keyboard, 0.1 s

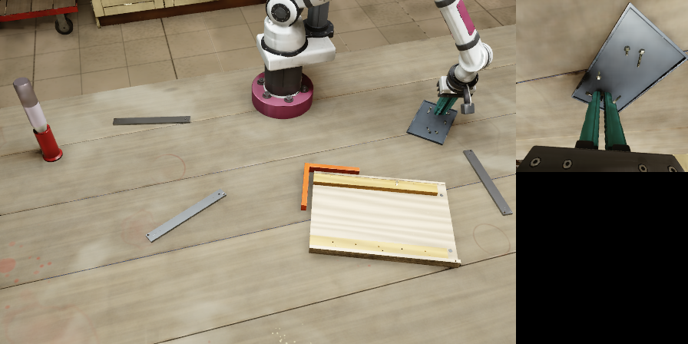R 491 890 1033, 1 94 35, -100 0 4, 6. Camera 1668, 0 74 67, 100 0 0

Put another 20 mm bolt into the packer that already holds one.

> r6 x3
